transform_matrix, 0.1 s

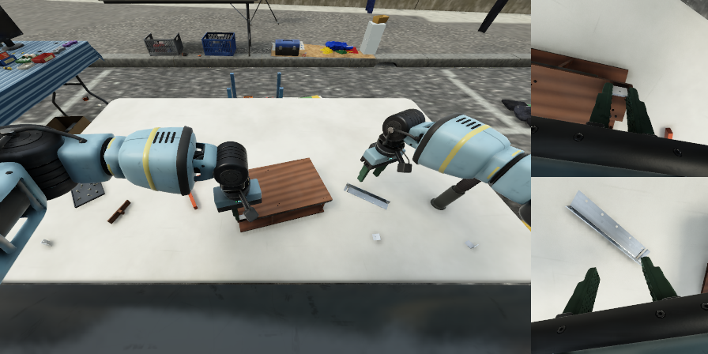R 572 -359 92, 0 0 -100, -35 94 0, 56. L 414 67 107, -4 -2 -100, -25 97 -1, 19. Base. Camera 160 0 604, 62 0 -78, 0 -100 0
right matrix: -0.939 -0.345 -0.001 0.572 -0.345 0.939 -0.003 -0.359 0.002 -0.002 -1.000 0.092; gripper: 0.056
left matrix: -0.968 -0.249 -0.038 0.414 -0.249 0.968 -0.016 0.067 0.040 -0.006 -0.999 0.107; gripper: 0.019
base: 0.000 0.000 0.000

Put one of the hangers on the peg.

left matrix: -0.968 -0.249 -0.038 0.414 -0.249 0.968 -0.016 0.067 0.040 -0.006 -0.999 0.105; gripper: 0.010
